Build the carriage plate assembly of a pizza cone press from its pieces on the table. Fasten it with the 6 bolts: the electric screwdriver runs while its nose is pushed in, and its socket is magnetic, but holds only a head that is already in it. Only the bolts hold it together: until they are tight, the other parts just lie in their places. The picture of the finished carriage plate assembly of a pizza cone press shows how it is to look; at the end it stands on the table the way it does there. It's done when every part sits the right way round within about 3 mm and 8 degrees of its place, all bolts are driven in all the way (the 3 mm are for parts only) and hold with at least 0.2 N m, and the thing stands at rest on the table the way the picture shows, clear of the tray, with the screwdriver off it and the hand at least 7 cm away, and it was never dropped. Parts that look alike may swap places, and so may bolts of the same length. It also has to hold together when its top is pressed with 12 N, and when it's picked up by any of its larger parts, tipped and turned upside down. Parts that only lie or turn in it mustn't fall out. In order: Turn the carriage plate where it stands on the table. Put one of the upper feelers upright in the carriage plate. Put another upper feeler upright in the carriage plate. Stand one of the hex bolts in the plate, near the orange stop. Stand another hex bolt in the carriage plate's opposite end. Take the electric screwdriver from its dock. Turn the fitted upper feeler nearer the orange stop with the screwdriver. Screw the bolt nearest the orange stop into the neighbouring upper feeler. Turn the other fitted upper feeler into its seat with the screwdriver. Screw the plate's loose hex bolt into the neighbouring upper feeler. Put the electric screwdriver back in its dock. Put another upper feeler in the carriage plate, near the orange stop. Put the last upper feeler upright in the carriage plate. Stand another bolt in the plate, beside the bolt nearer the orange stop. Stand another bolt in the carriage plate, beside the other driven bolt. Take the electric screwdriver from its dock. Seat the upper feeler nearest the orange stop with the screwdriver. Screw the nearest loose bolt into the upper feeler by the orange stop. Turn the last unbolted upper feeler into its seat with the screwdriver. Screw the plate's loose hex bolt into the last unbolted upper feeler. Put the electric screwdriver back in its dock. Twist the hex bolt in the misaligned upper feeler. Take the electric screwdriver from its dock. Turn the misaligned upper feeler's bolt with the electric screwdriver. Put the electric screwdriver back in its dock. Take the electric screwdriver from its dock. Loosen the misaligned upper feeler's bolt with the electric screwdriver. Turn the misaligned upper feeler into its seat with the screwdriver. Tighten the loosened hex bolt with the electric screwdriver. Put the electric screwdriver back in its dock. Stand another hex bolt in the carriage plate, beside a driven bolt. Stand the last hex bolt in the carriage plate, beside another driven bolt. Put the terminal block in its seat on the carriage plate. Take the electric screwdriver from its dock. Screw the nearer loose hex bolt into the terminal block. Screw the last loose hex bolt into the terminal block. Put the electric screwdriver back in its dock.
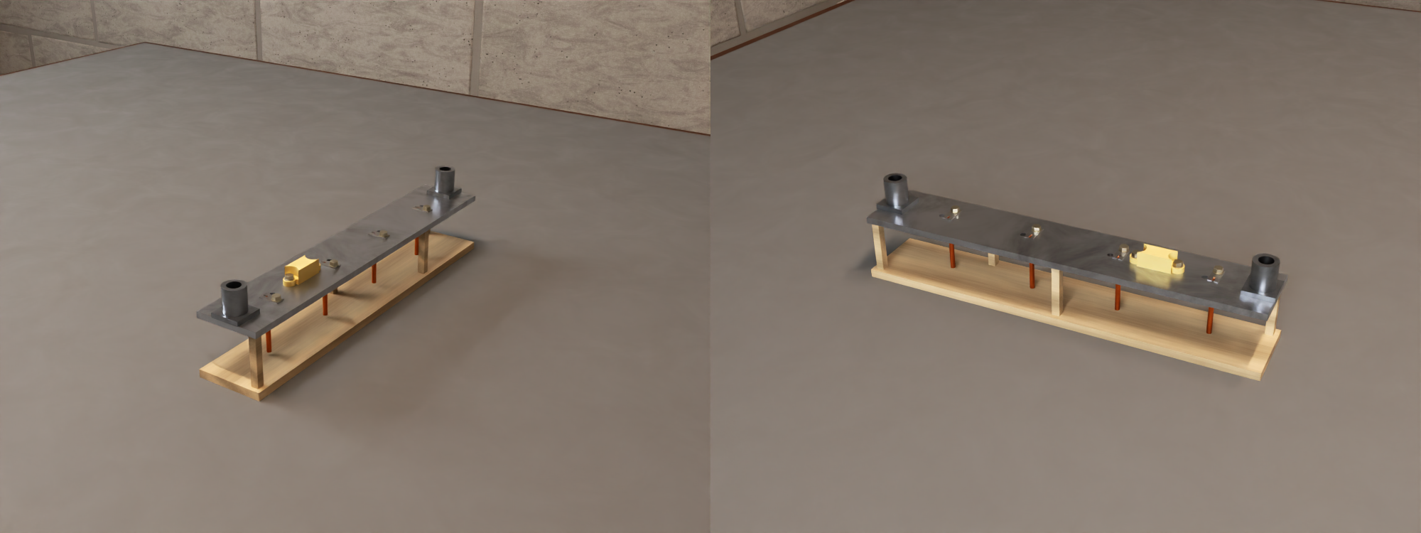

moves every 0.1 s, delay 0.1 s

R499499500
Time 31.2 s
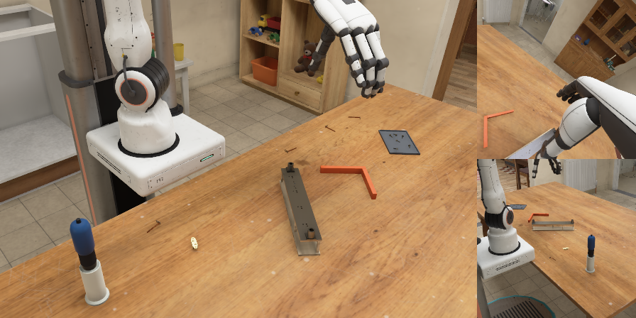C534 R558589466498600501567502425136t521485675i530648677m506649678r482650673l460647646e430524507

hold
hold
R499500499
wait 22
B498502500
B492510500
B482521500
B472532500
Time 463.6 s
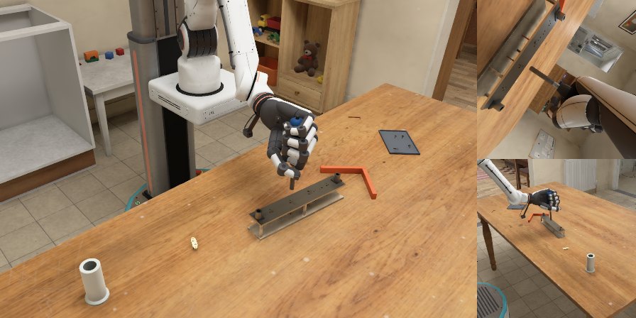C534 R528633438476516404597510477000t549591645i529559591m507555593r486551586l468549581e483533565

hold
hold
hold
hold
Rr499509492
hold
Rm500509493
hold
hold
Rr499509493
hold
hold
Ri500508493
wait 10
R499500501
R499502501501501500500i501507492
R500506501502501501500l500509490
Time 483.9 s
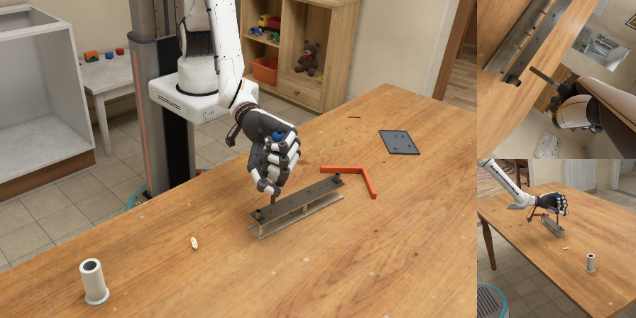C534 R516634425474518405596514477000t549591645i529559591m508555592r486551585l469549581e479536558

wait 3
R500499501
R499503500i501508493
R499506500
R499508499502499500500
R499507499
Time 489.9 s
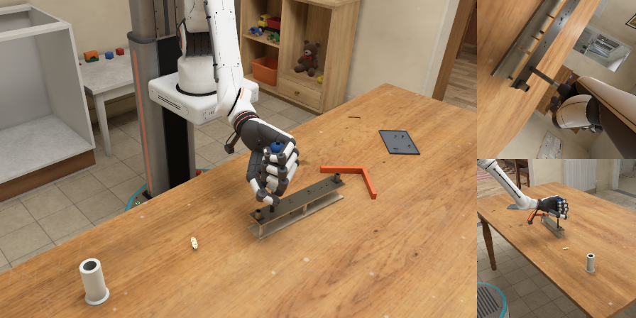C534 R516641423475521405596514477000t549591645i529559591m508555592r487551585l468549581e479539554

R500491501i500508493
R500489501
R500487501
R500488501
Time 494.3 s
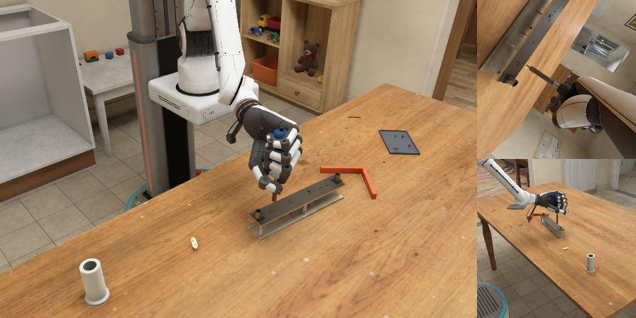C534 R517633425475519405596514478000t549591645i529559591m508555592r487551586l468549581e479535560

R521498523500501499500
R519500518m499510493
R514501513500500500500
R507502507
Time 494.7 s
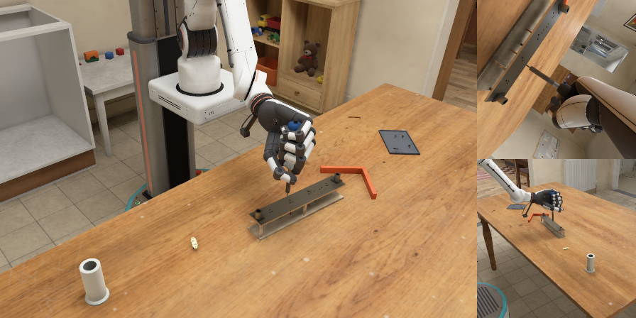C534 R525633434474519405596513477000t549591645i529559591m508555592r487551586l468549581e482534564

R502503504
R500502501
Rr498509493
hold
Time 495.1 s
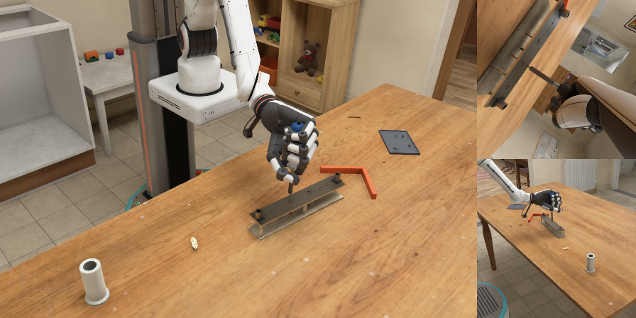C534 R528634435475518405596514477000t549591645i529559591m507555593r486551586l468549581e483534564

hold
Rm500510493r499509493l499509490
hold
hold
Rl500509490
hold
hold
hold
hold
hold
hold
hold
hold
Ri500507492m500509493
hold
hold
Rr500509493
hold
hold
hold
hold
Rr499509493
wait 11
Ri501507492
Rr498509493
hold
hold
Rl500509490
hold
hold
hold
Ri501508493r499509492
hold
hold
hold
Rr499509493
hold
hold
hold
hold
hold
Ri500507492
hold
hold
hold
hold
R499498502500500499500
R498498504498500497500
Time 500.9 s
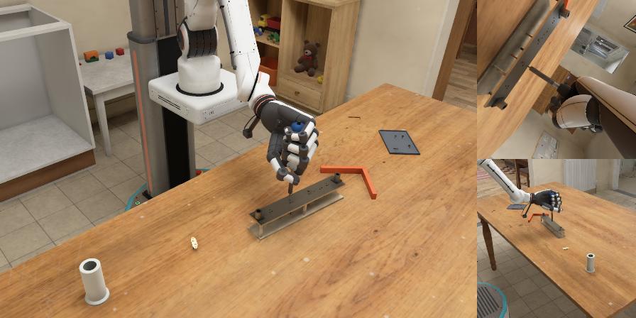C534 R528634435475518405596514477000t549591645i529559591m508555592r486551585l468549581e483534564

R495499507495500495500
R491499510492500493500
R489499512489500491500
R489499513487501490500
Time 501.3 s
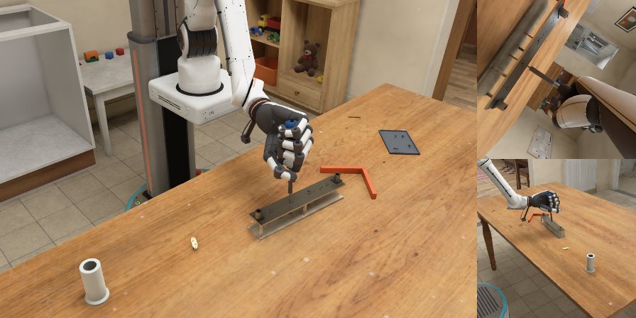C534 R525633438476511404597503476000t549591645i529559591m508555592r486551585l468549581e483535562

R490501513487501491500r500509493
R491501512489501493500
R493502509492501495500
R496502504
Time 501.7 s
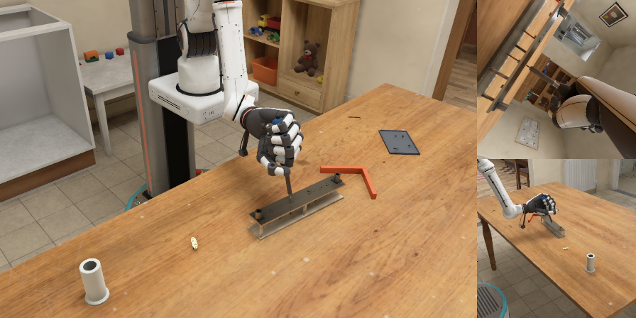C534 R521633444477498403596486477000t549591645i529559591m508555592r487551585l468549581e485540554

R498502500498501500500r499509493
R500500499499501500500
hold
Ri501508493
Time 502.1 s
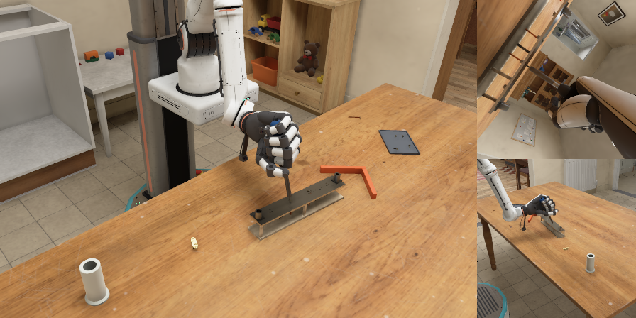C534 R520634444476495403596484477000t549591645i529559591m508555592r487551585l468549581e486542551

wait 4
R499499501
R499500502
hold
Rr498509494
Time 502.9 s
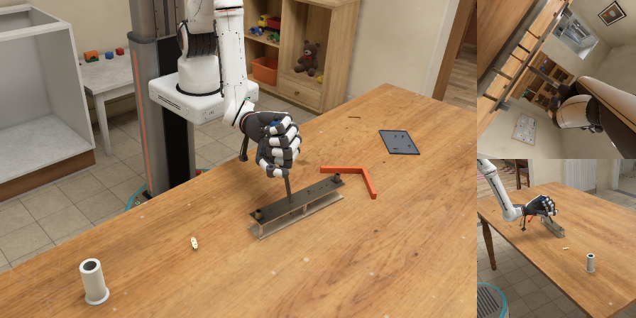C534 R520634444476495403596484477000t549591645i529559591m508555592r487551585l468549581e486543551

hold
hold
Rr499509493
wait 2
R499500501
hold
R499501501
R499500501
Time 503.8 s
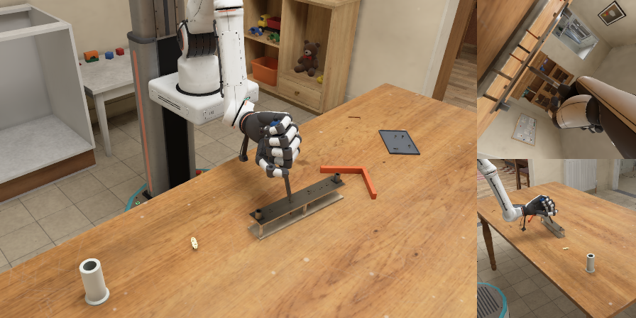C534 R520634444476495403596484477000t549591645i529559591m508555592r486551586l468549581e486543551

Ri500507492
R499499502
hold
R499499502
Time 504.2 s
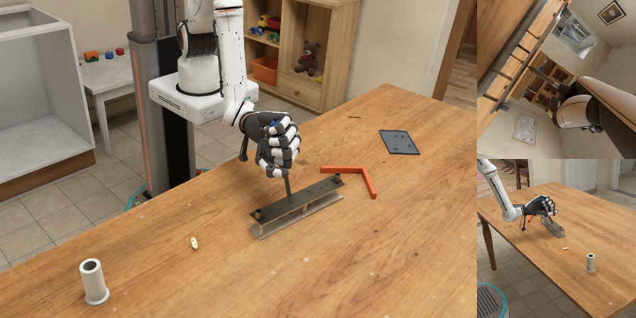C534 R520635444475495403596484476000t549591645i529559591m508555592r486551586l468549581e486543551

hold
R498499502
Ri501507492
R498499502
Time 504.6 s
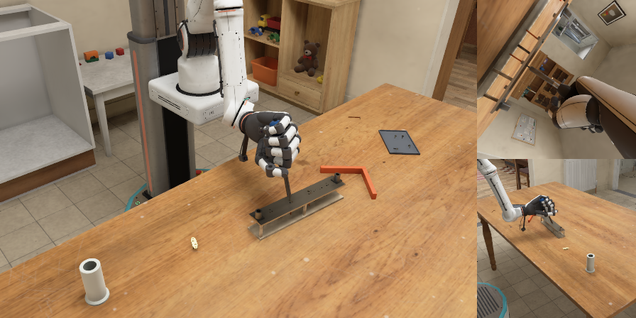C534 R520634445475495403596484476000t549591645i529559591m508555592r486551586l468549581e486543551

R499500502
hold
hold
hold
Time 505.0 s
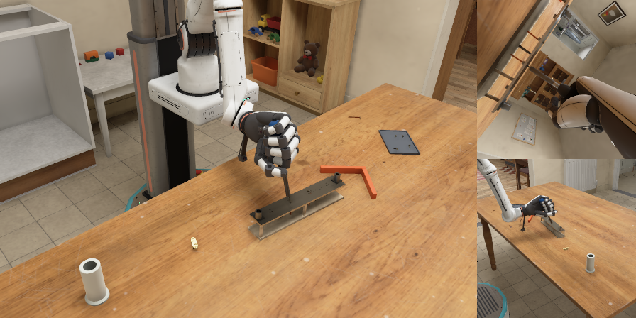C534 R520635445475495403596484476000t549591645i529559591m508555592r486551586l468549581e486543551

Rm500510493r500509493
hold
hold
R500498500501500501500r499509493
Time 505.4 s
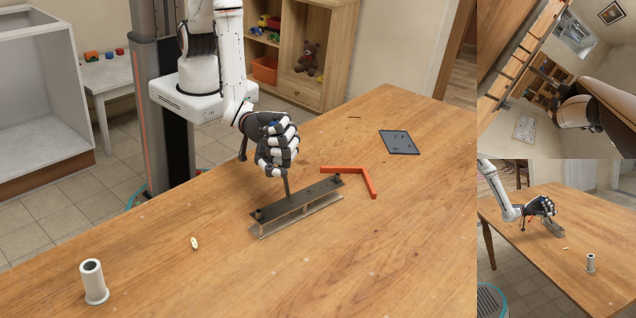C534 R520635445475495403596484476000t549591645i529559591m508555592r487551585l468549581e486543551

R503498496505500503500
R506499493508500505500
R507499492509500506500l499509491
R507499492509500506500
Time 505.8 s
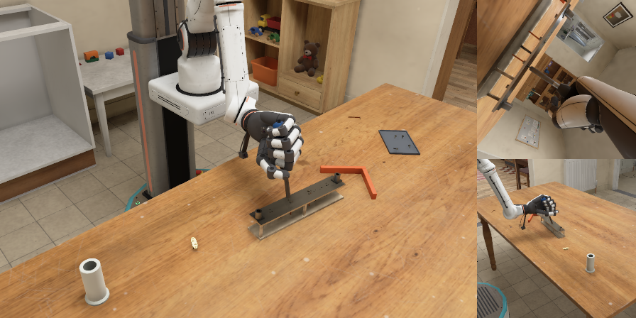C534 R521635443475498403596490475000t549591645i529559591m508555592r487551585l468549581e486541553

R506500493510500505500
R506501492510499505500
R507501492510499505500
R506501492510499505500l500509490
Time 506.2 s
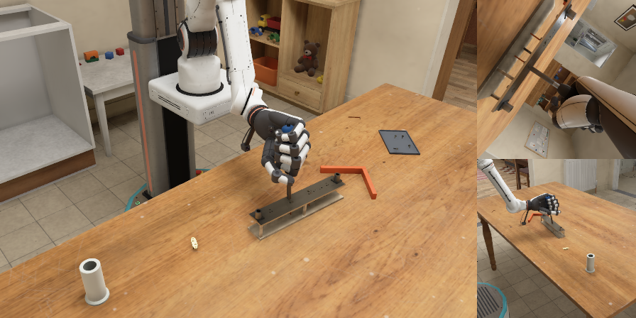C534 R525637438474509404597503474000t549591645i529559591m508555592r487551586l468549581e485538558

R506502493509499505500
R505503494508500504500
R503503498505500502500
R501501501502499500500
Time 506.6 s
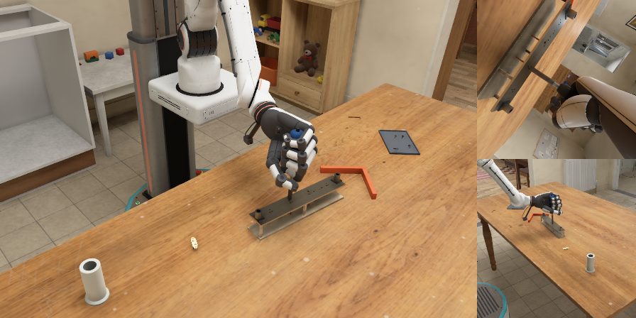C534 R527639435473518405596514475000t549591645i529558591m508555592r487551585l468549581e485536560

Rr498509493
R499499501
R499498501500500500500
hold
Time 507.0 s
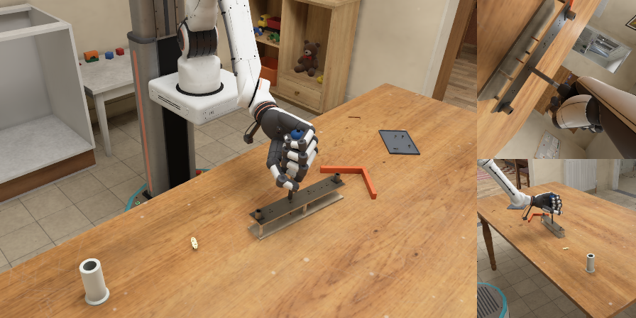C534 R527639435474519405596514476000t549591645i529559591m508555592r486551585l468549581e484536561

hold
Rr499509493
Rm499510493
R499499501
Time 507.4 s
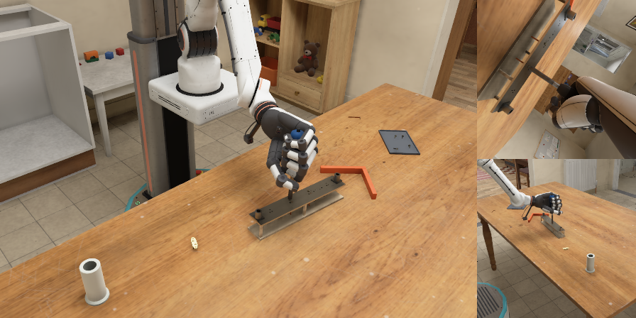C534 R527639435473519405596514476000t549591645i529559591m508555592r486551585l468549581e484536561

hold
hold
hold
Ri500508493
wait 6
Ri501507492m500509493
hold
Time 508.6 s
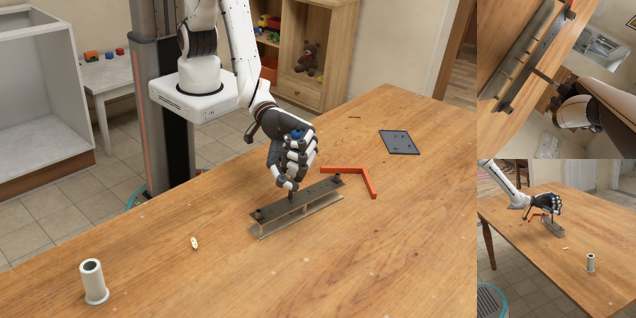C534 R527639435473519405596514476000t549591645i529559591m507555593r486551586l468549581e484536561

hold
hold
Rr500509493
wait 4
R500499501
R500501500501499500500r499509493
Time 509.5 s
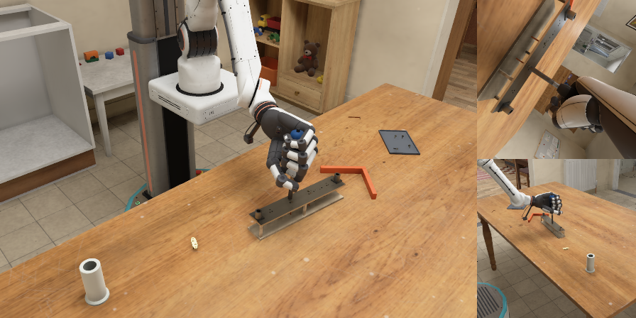C534 R527639435473519405596514476000t549591645i529559591m508555592r487551586l468549581e484536561

R500503499501498501500
R499504500
R499504500
R498503500499500500500
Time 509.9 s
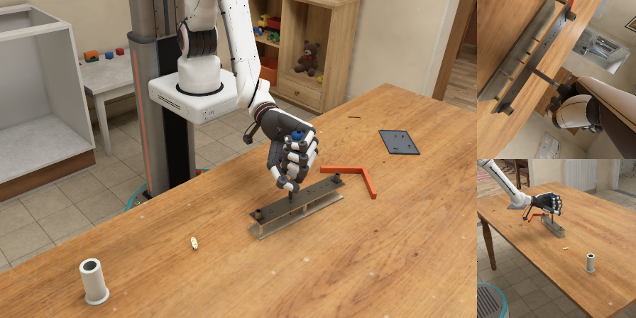C534 R528640434475520405596514477000t549591645i529559591m508555592r487551585l468549581e484536560

hold
hold
Rr498509493
R498502500m500510493
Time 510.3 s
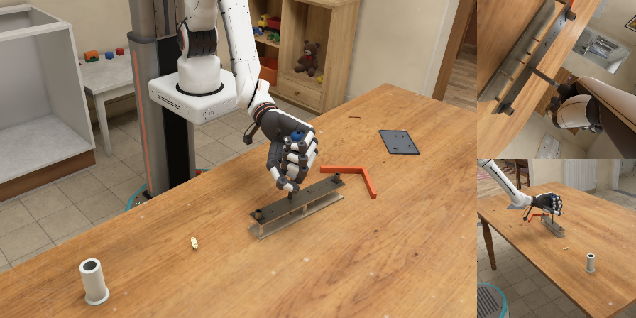C534 R528640434475521405596514477000t549591645i529559591m508555592r486551585l468549581e484536560

R498503500
hold
hold
hold
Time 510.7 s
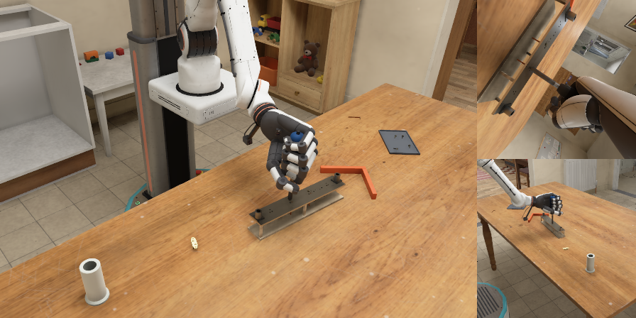C534 R528640434475521405596514477000t549591645i529559591m508555592r486551585l468549581e484536560

hold
R499502500r499509493
hold
hold
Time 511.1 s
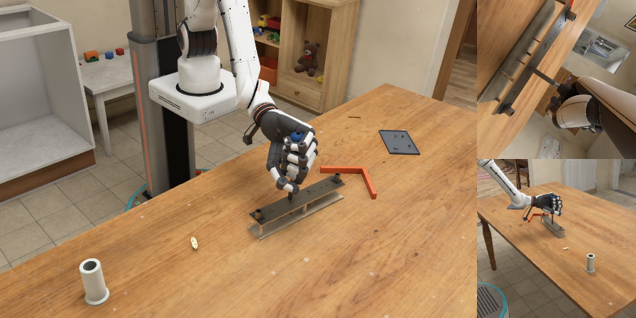C534 R528640434475521405596514477000t549591645i529558591m508555592r486551585l468549581e484536560

R498502500
hold
hold
R499502500
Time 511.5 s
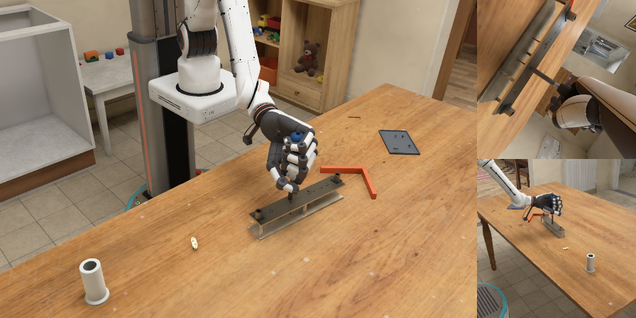C534 R528640434475521405596514477000t549591645i529559591m508555592r486551585l468549581e484536560

R499503500r500509492
hold
hold
Rr499509493
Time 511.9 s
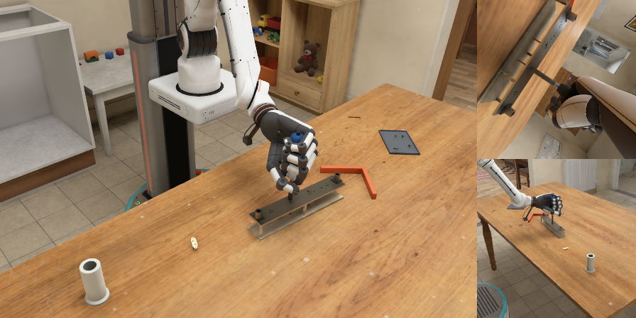C534 R528641434475521405596514478000t549591645i529559591m508555592r487551585l468549581e484537559

hold
hold
hold
Ri500508493
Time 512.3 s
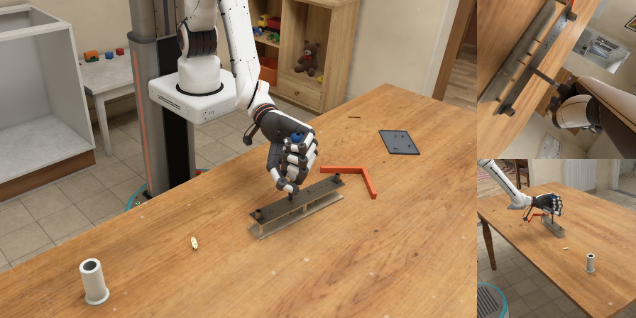C534 R528641434475521405596514478000t549591645i529559591m508555592r486551585l468549581e484537559

R498503500
hold
hold
hold
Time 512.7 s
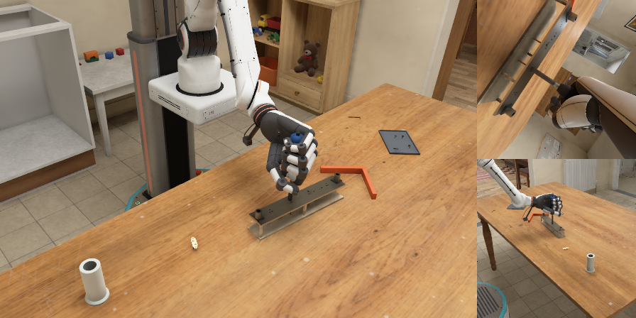C534 R528641434475521406596514478000t549591645i529559591m508555592r486551585l468549581e484537559

hold
hold
hold
R499502500
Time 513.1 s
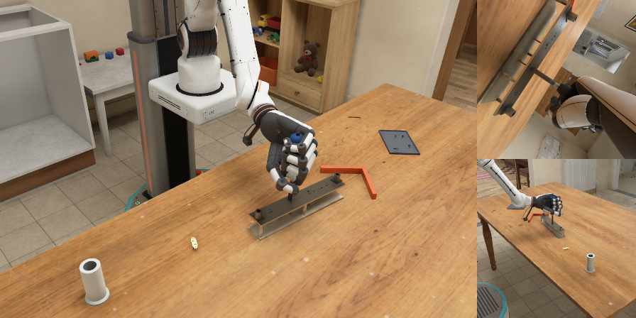C534 R528641434475521406596514478000t549591645i529559591m508555592r486551585l468549581e484537559

R499503500
hold
R498502500i501507492
hold
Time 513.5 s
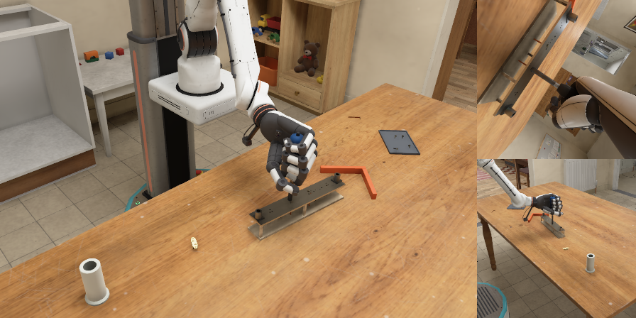C534 R528641434475521405597514478000t549591645i529559591m508555593r486551586l468549581e484537559

hold
hold
hold
hold
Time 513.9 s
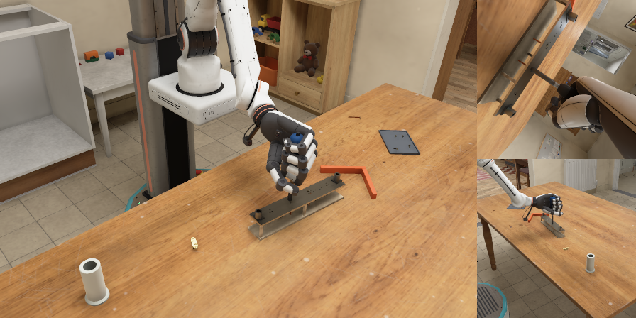C534 R528641434475521406596514478000t549591645i529559591m508555592r486551585l468549581e484537559

hold
Rr498509493
hold
hold
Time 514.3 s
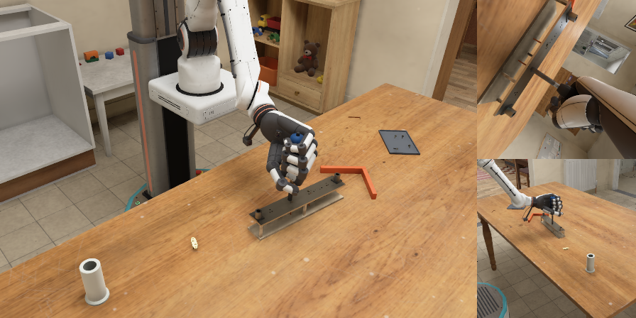C534 R528641434475521406596514478000t549591645i529559591m508555592r486551585l468549581e484537559

Rr499509493
hold
hold
R499501500498500501500
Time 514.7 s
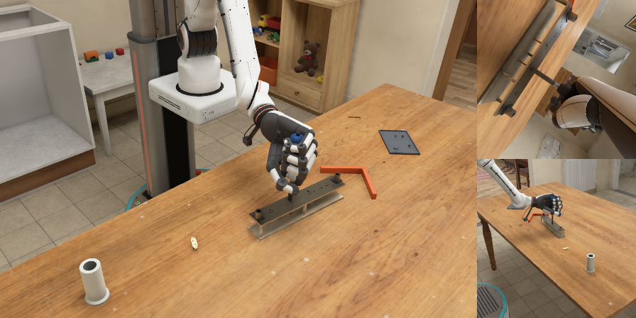C534 R528641434475521406596514477000t549591645i529559591m508555592r486551585l468549581e484537559

R499499501
R499498502
R499497502
R499495502499500500500
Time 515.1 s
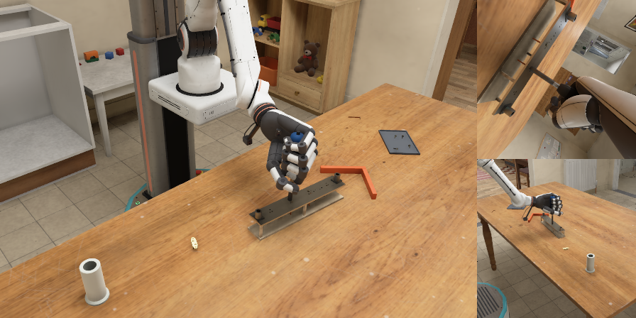C534 R528640434475521405596514477000t549591645i529559591m508555592r486551585l468549581e484536560

R499494501
R499492501
R500493501r499509493
hold
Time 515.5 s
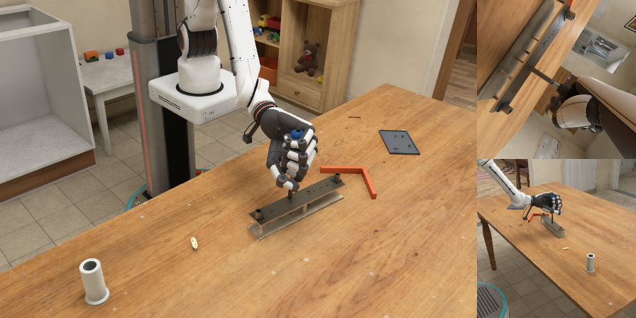C534 R528638435475519405596514477000t549591645i529559591m508555592r486551585l468549581e484536561

R500498500
hold
hold
hold
hold
hold
hold
hold
Rl500509489
hold
hold
Rl500509490
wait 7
Rr500509493
hold
hold
hold
hold
Rr499509493
hold
hold
Rm499510493
hold
Rl500509491
Rr498509494
R500495502
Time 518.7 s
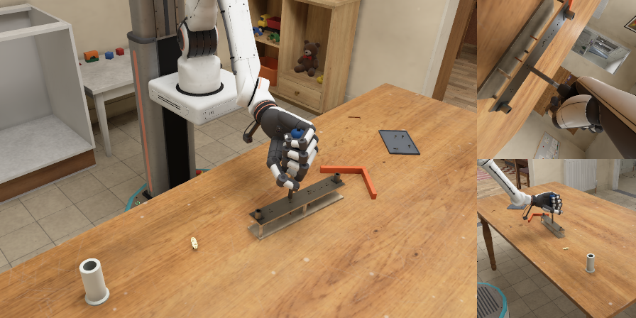C534 R528638434475519405596514477000t549591645i529559591m507555592r487551585l468549581e484536561

R499490502
R493481499500502499500r499509493
R486473495500503499500
R476469491500505500500
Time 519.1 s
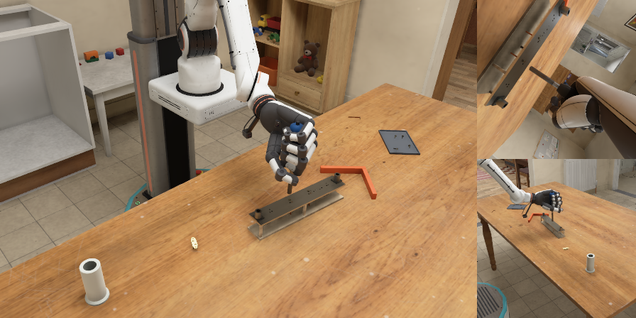C534 R526633434473519405596513475000t549591645i529559591m507555592r486551586l468549581e483534564

R467470488499507500500
R461476484499509500500
R458482481499509500500
R457487479500509500500
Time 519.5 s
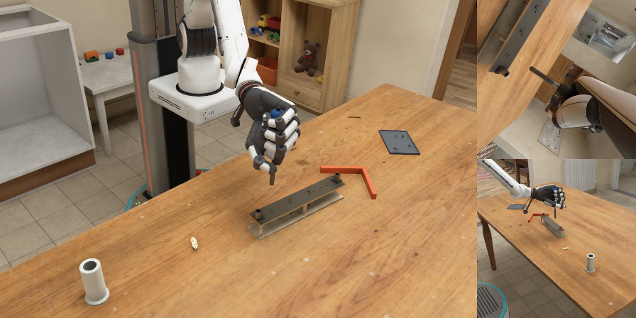C534 R510621427463517409593513465000t549591645i529559591m507555592r486551586l468549581e478531569

R457491479501510500500m500509493
R457494479501510500500
R457496479501510500500
R457498478501510500500
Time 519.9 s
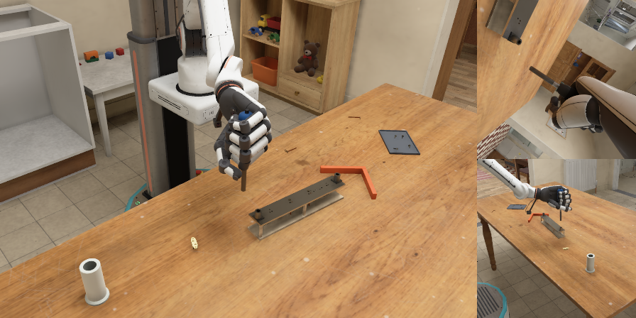C534 R491618418451517415587514453000t549591645i529559591m508555592r486551586l468549581e474532566

R458499478502509500500
R457499479502508500500
R457499480501508500500l499509490
R455498479501508500500
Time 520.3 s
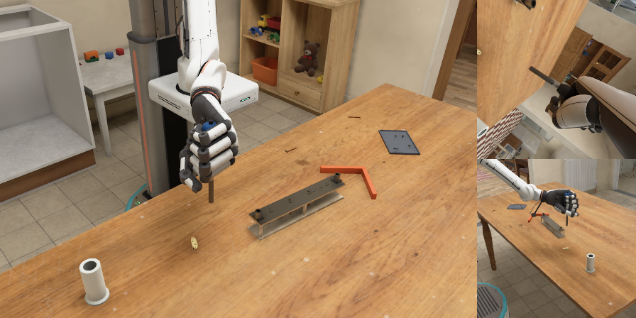C534 R471618408440518422580515442000t549591645i529559591m508555592r486551586l468549581e471534560

R455497479501508500500
R454498479500508499500l500509490
R455500479500508499500
R454500478500507499500
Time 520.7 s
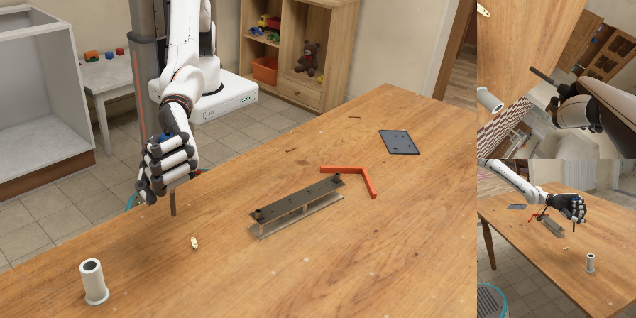C534 R450618398431518430572516433000t549591645i529559591m508555592r486551586l468549581e467539553

R455500478500506499500r500509493
R454502478500507499500
R455504477500507499500
R459507480500505499500
